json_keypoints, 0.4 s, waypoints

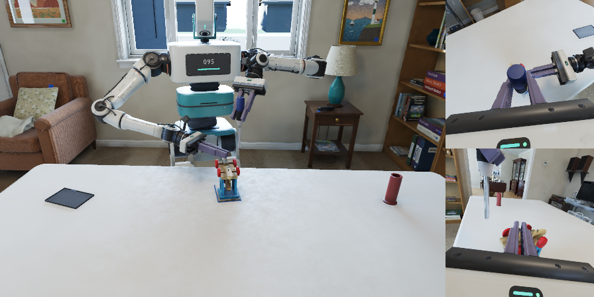R 486 -13 150, 65 75 -15, 76 -66 1, 6. L 449 51 283, 52 -48 -71, -68 -74 0, 30. Base. Camera 1511 -280 642, -89 22 -40, 24 97 0
{"right": {"points": [407.8, -102.2, 167.7, 475.9, -4.2, 149.8, 495.7, -21.4, 150.2]}, "left": {"points": [386.5, 108.6, 368.0, 432.1, 32.5, 283.3, 466.1, 69.5, 283.2]}, "base": [0.0, 0.0, 0.000]}

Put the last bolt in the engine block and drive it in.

{"right": {"points": [408.0, -102.1, 163.9, 478.4, -6.0, 146.0, 493.6, -19.3, 146.2]}, "left": {"points": [386.3, 108.7, 368.5, 442.0, 43.7, 283.8, 455.7, 58.6, 283.8]}, "base": [0.1, -0.1, 0.000]}
